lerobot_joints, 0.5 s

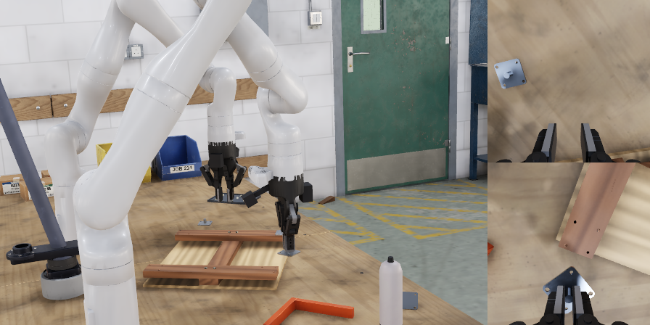R joints -2 35 -30 107 24 45 130, 463 -194 105, 0 0 -100, 15 99 0, 7. L joints 37 32 37 111 -27 45 -34, 462 255 107, 0 0 -100, 76 -65 0, 22. Camera -75 -1509 584, 31 93 -21, 94 -33 -5
{"right_j1.pos": -1.9, "right_j2.pos": 34.6, "right_j3.pos": -30.0, "right_j4.pos": 106.6, "right_j5.pos": 23.9, "right_j6.pos": 45.0, "right_j7.pos": 130.4, "right_grip.pos": 8, "left_j1.pos": 36.6, "left_j2.pos": 32.4, "left_j3.pos": 37.3, "left_j4.pos": 111.3, "left_j5.pos": -27.0, "left_j6.pos": 45.3, "left_j7.pos": -33.9, "left_grip.pos": 26}

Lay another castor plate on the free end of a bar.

{"right_j1.pos": -3.4, "right_j2.pos": 34.5, "right_j3.pos": -38.2, "right_j4.pos": 111.7, "right_j5.pos": 30.2, "right_j6.pos": 44.4, "right_j7.pos": 147.6, "right_grip.pos": 0, "left_j1.pos": 22.9, "left_j2.pos": 32.4, "left_j3.pos": 33.0, "left_j4.pos": 121.1, "left_j5.pos": -30.3, "left_j6.pos": 34.7, "left_j7.pos": -18.1, "left_grip.pos": 26}
